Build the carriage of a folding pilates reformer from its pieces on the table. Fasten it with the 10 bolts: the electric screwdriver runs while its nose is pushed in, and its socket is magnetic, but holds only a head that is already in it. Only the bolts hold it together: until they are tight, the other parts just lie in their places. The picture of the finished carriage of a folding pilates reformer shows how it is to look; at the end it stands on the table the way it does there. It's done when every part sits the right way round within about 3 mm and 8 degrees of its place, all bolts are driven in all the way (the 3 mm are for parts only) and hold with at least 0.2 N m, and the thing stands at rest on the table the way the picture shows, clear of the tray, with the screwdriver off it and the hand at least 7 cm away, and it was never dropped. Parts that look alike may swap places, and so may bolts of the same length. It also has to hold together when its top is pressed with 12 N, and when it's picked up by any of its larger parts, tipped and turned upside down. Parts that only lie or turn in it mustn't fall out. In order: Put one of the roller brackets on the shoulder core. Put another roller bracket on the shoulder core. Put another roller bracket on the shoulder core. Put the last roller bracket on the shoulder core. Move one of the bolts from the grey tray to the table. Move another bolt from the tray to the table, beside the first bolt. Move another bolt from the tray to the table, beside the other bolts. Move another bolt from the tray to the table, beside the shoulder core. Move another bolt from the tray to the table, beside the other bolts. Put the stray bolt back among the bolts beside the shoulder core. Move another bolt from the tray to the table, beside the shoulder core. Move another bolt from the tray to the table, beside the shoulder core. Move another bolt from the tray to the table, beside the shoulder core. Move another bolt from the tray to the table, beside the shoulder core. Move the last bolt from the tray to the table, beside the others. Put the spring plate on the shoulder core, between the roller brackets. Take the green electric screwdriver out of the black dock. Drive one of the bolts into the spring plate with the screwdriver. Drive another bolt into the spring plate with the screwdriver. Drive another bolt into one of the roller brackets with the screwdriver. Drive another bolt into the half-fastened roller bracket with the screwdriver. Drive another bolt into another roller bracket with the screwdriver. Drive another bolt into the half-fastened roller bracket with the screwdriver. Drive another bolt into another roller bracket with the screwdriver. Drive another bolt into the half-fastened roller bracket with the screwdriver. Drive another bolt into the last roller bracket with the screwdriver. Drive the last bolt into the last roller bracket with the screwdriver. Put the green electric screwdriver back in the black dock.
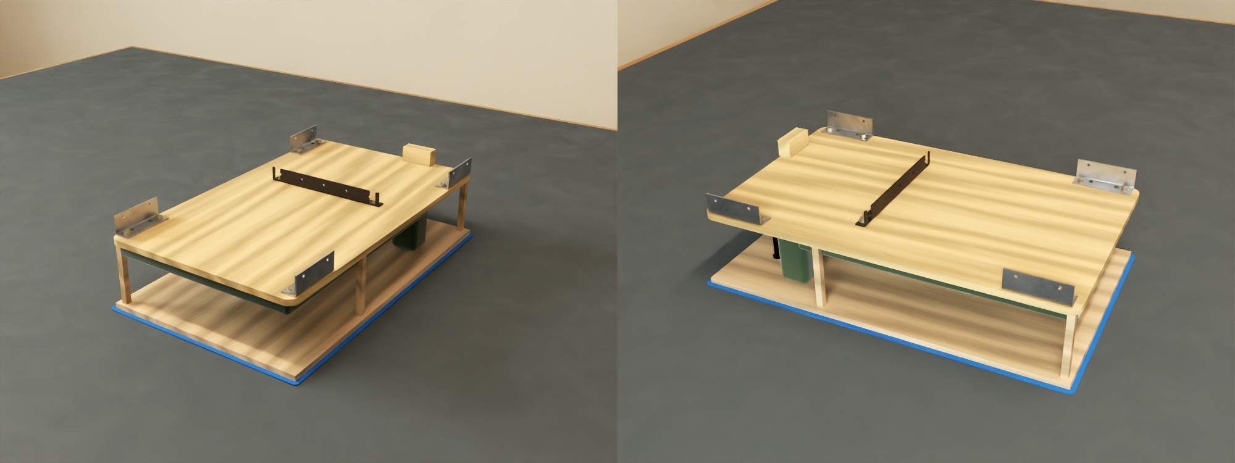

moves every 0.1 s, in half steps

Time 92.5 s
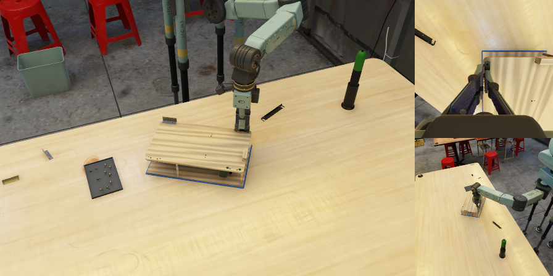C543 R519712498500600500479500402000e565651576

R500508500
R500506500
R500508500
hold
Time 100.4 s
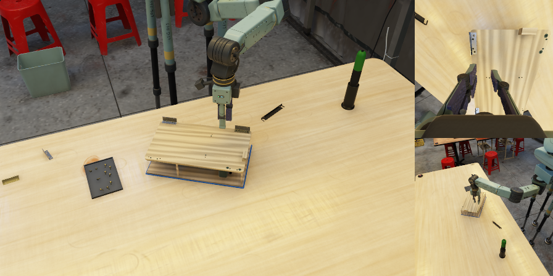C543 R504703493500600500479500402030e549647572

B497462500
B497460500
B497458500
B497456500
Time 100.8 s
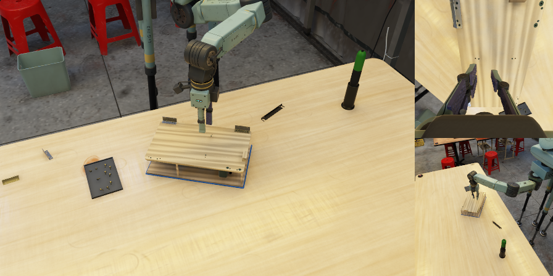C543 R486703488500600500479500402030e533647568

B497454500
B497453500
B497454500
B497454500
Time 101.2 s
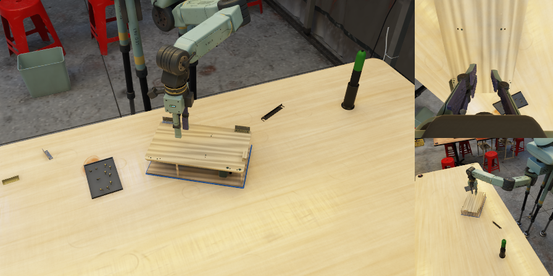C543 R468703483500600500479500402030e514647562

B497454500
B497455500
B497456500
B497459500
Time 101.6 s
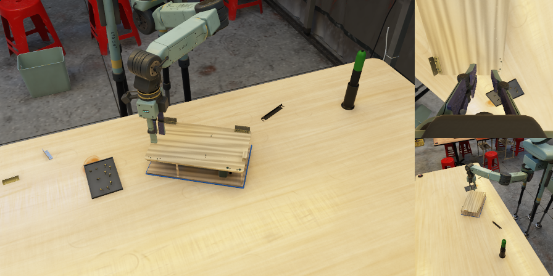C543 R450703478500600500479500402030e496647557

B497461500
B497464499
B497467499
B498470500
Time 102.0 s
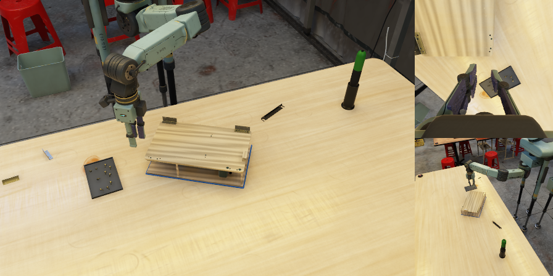C543 R435703474500600500479500402030e481647553

B498474500
B499477500
B499481500
B499486500
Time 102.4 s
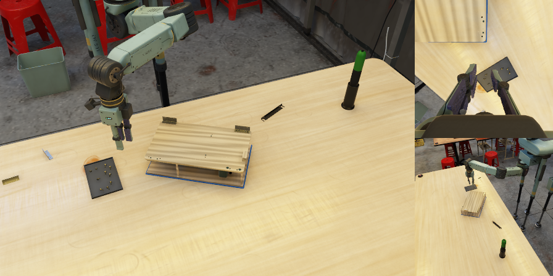C543 R427703471500600500479500402030e472647550

B499491500
B500495500
hold
hold
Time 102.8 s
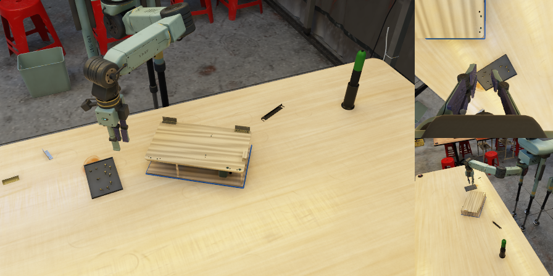C543 R425703471500600500479500402030e469647550

hold
hold
hold
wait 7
R496500501500502500506
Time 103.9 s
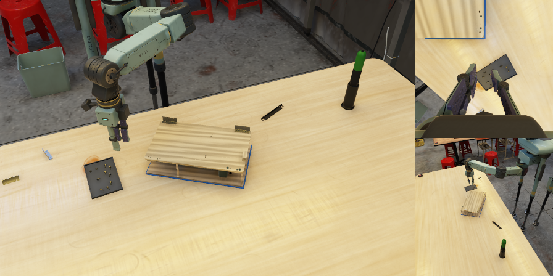C543 R425703471500600500479500402030e469647550

R485504505500504500500
R465508510500508500500
R444514516500516500500
R424520519500522500500
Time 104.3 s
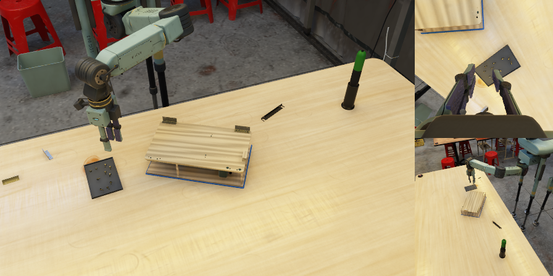C543 R416705473500600500471500404036e468647548

R405528526500526500500
R392534531500528500500
R384534532500532500500
R387532527500532500500
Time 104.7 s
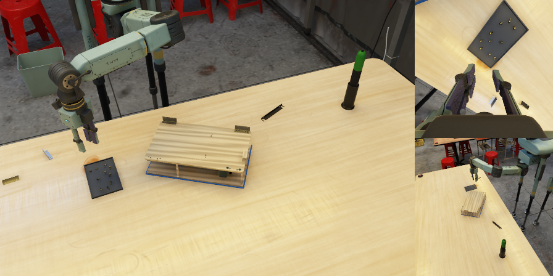C543 R394712479501600500451500413036e462649542

R391530525500530502500
R395530524500530502500
R393530526500532502500
R397528526500530500500
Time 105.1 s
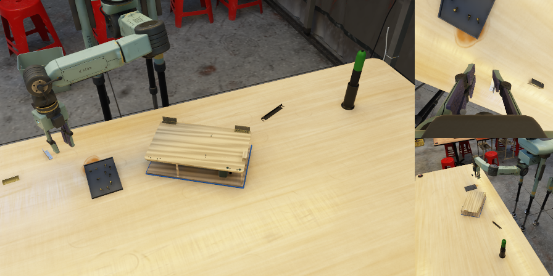C543 R372718485500600500433500426036e450653534

R408528522500526500500
R422524517500522500500
R445516513500516502500
R467508510500510502500
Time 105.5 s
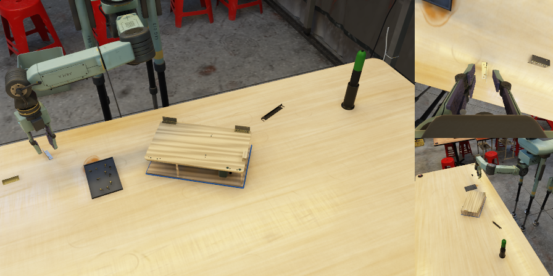C543 R358722488500600500423500436036e439656528

R485504505
hold
hold
hold
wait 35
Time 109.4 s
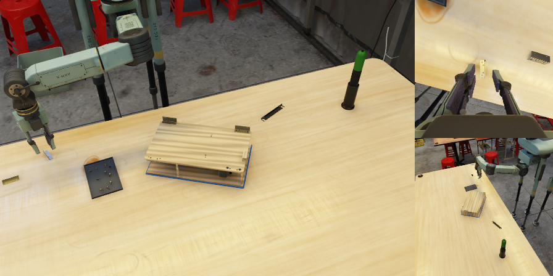C543 R357723488500600500423500437036e438656528

R500500500500502500488
R500506500
R498512500
R496520499
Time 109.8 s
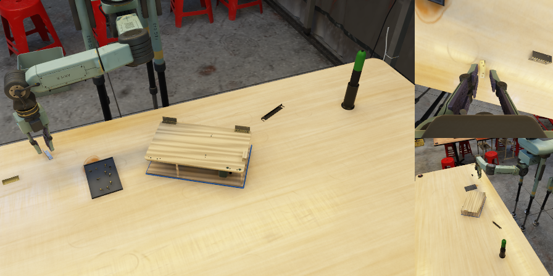C543 R356724489500600501422500437024e438657527

R494524499
R496524499
R498522500
R500518502
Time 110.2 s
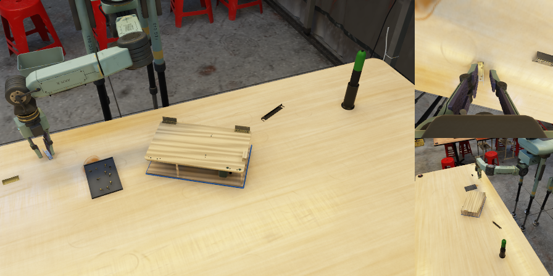C543 R355729488500600501422500437024e437659527

R500514502
R500506502
hold
hold
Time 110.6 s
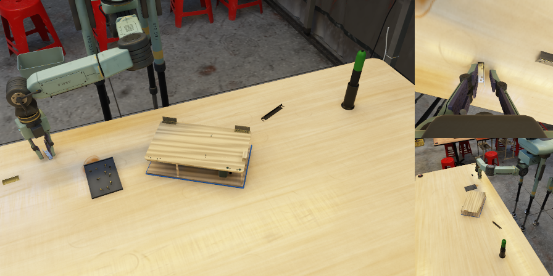C543 R355730489500600500422500437024e437660526

R500500498500500500476
hold
R500500500
hold
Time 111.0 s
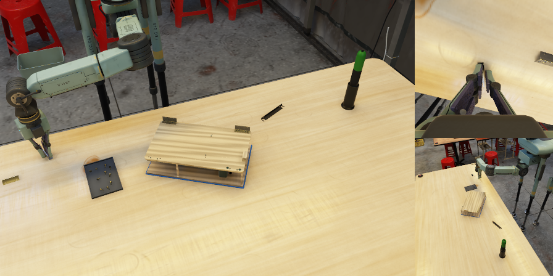C543 R355730489500600501422500437001e437660526

hold
hold
hold
hold
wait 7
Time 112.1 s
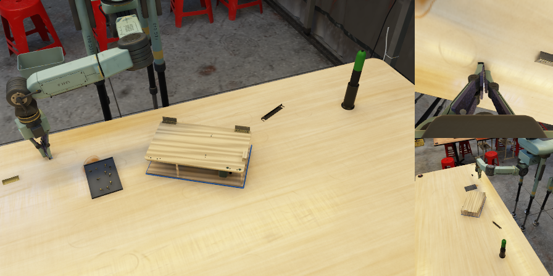C543 R355730489500600501422500437000e437660526

R500494500
R502486500
R510476500500498500500
R522470498500494500500
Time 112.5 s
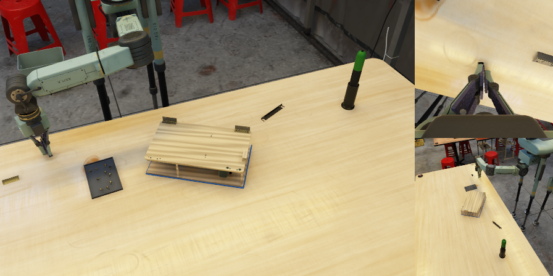C543 R357727489500600500423500436000e438658527

R541466491500490500500
R560466486500488500500
R582468480500484500500
R594470478500480500500
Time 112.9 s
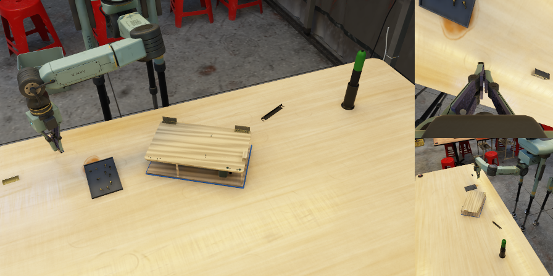C543 R370720485499600500430499429000e446655531

R602472477500478500500
R608472478500478498500
R607472476502480498500
R607472474502480500500
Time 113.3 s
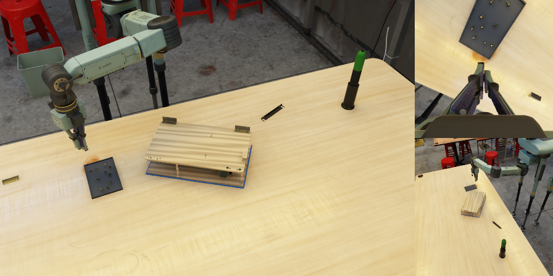C543 R392714480500600500441500419000e459652539

R607472474500480500500
R611470473500478498500
R605470474500478498500
R603472472500478500500
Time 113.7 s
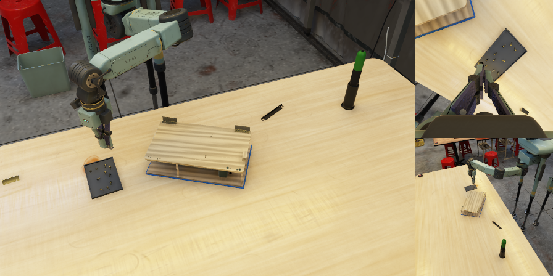C543 R412709476500600500453500412000e468650547

R607474472500480500500
R607478474500480498500
R608482478500478498500
R606488478500478498500
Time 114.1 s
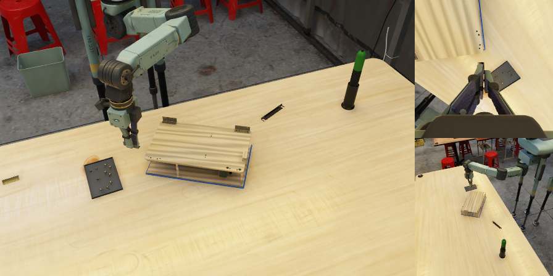C543 R437703470500600500468500405000e473649551

R598494479500480498500
R580502482500484500500
R557504488500490500500
R537504494500492498500
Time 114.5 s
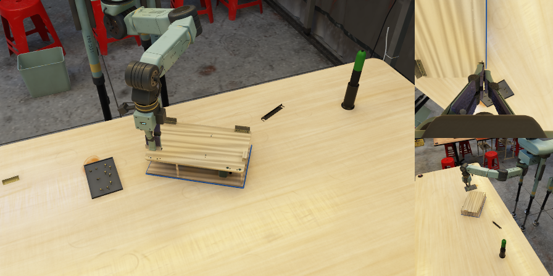C543 R452703466499600501478500402000e475651553

R518502497
R508502499
hold
hold
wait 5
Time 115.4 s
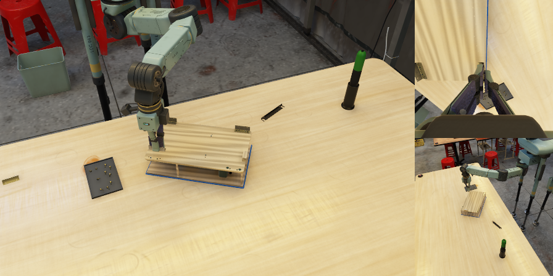C543 R454704466500600500480500402000e475651553

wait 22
R498502500
R496504499
R492508499
R488512502
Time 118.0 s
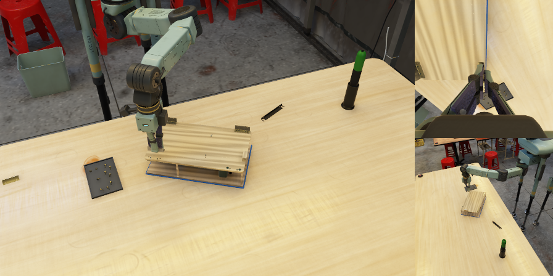C543 R452705466500600500480500402000e475651553

R486518500
R489522498
R491524497
R494520501
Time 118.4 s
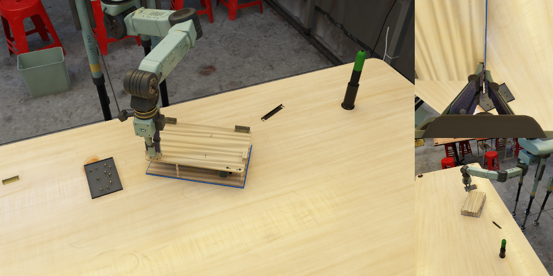C543 R450709466500600500480501402000e475653552

R496518501
R500514502
R502514500
R502510500
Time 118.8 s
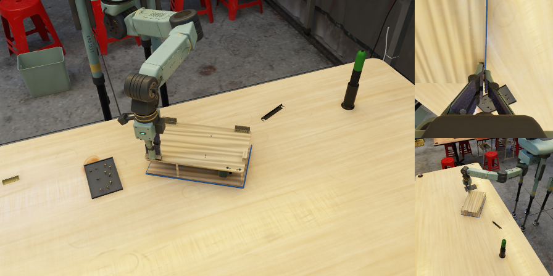C543 R450712466500600500480500402000e476654553

R502508500
R500506502
hold
R500506500
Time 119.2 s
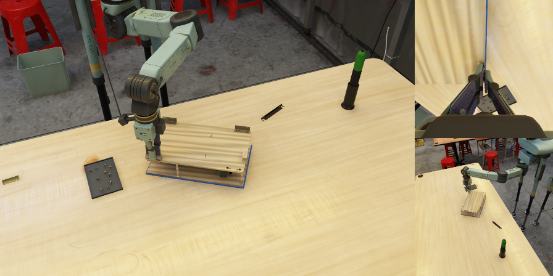C543 R450713466500600500480500402000e476655553

hold
R502506500500502500500
hold
R502504500500500500500
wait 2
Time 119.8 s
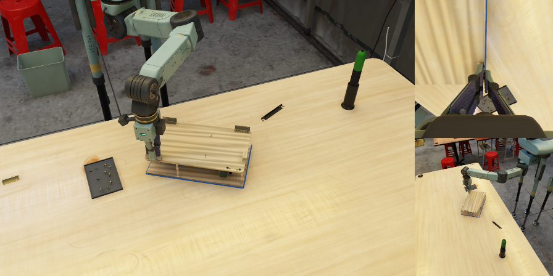C543 R450713466500600500479500402000e476655553

hold
R502504500500500500514
R502504500500500500508
hold
hold
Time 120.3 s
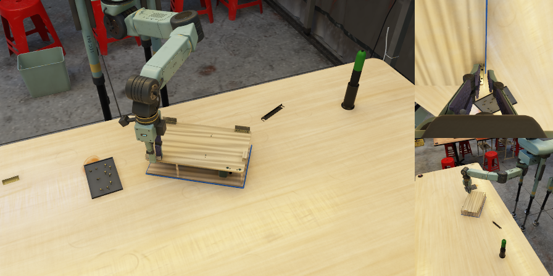C543 R450714466500600500479500402014e476655553

R498496500500500500516
R498492500
R498484500
R500474500
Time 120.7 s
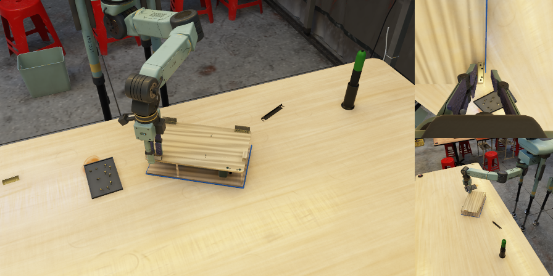C543 R450712466500600500479500402030e476655553

R500466498
R500464498
R500470500e492478501
R500478500
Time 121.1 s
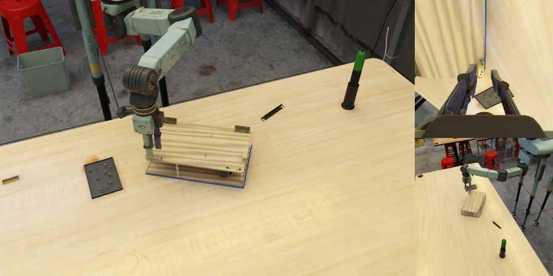C543 R450705466500600500479500402030e474651553

R500486500
hold
R500498500
hold
hold
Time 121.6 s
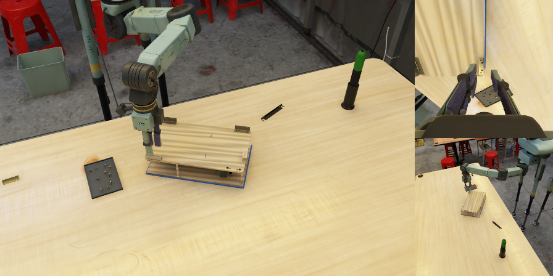C543 R450703466500600500479500402030e474650553

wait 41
R498500500500498500531
R488500498500494500500
R471500497500486500500
R446500495502474500500
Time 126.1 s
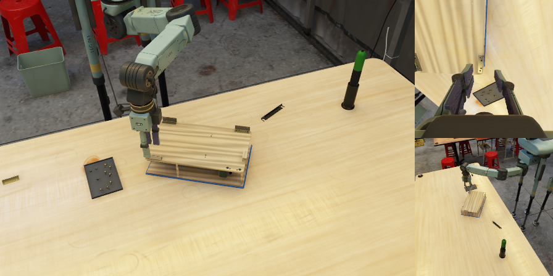C543 R447703466500600500484500401048e473649552

R424502493502460502500
R403504492504450501500
R393504494504442501500
R390506494504440499500
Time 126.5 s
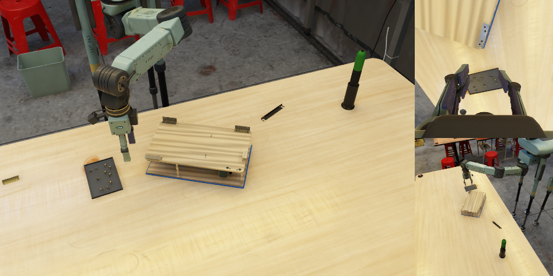C543 R429704464499600503517503402061e466648546

R390510494504438499500
R396516495504438499500
R394522498504438501500
R392524500506438499500
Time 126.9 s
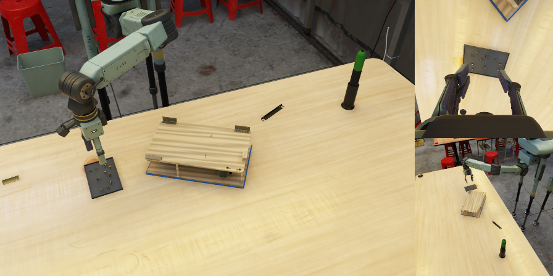C543 R407707464498600505558505419060e455647538

R390526496506438499500
R391526494506440499500
R389528492506438497500
R387526493506438497500
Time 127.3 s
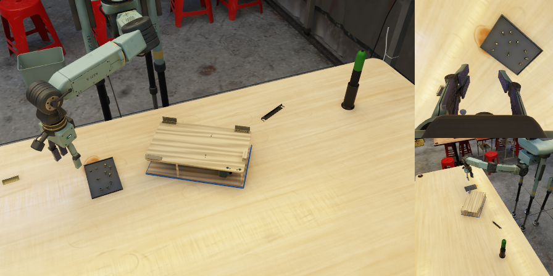C543 R384713463497600509587507452061e440649530

R386524495506440497500
R390524494506440497500
R390526494505440495500
R389526492505440495500
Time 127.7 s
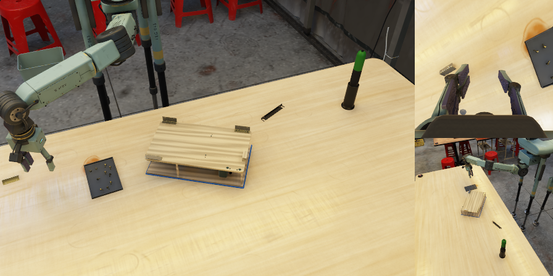C543 R361718461495599512600505494060e420654524

R393526494505440495500
R408526495505446495500
R420522495503454495500
R446518495502468498500
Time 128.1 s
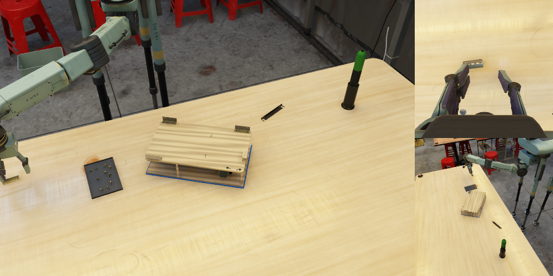C543 R341723460494599514595501532061e400660523

R467512495502478498500
R487508496
R496502499500496500500
hold
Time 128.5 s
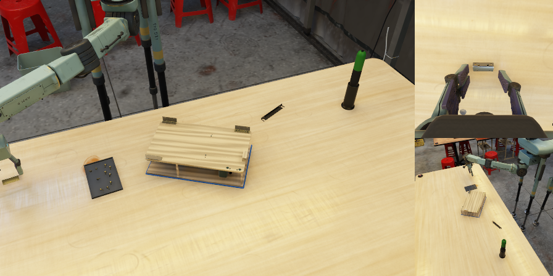C543 R336725460494599515591499541061e394663524

hold
hold
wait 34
R500502500
R498506498500502500500
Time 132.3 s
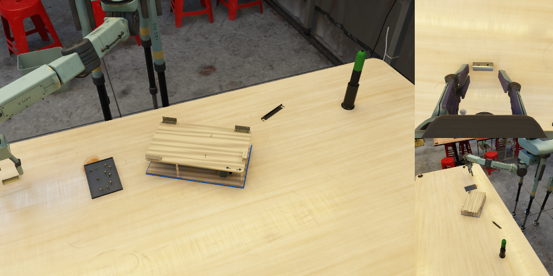C543 R337725460494599514591500541060e394662524

R498510498
R498512498
R500512500
R500512500500502500500
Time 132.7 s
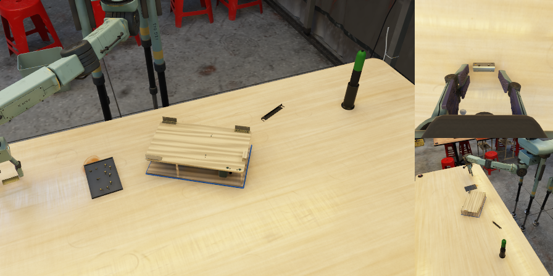C543 R336727460494599514591500541061e394664523

R500510500
R500508498
R500506500
R500506500
